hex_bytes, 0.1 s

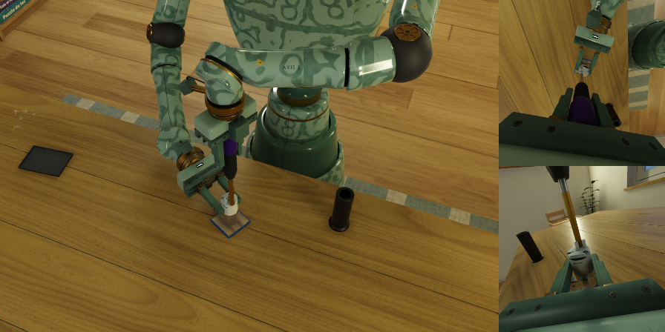R -61 925 673, 62 14 -77, -78 0 -63, 35. L -51 742 658, -1 100 0, 74 1 68, 35. Base. Camera 989, -1 76 65, 100 1 0

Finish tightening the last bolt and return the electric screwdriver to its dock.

800800800800800800B337FF7FE81F800800800C6A800800800
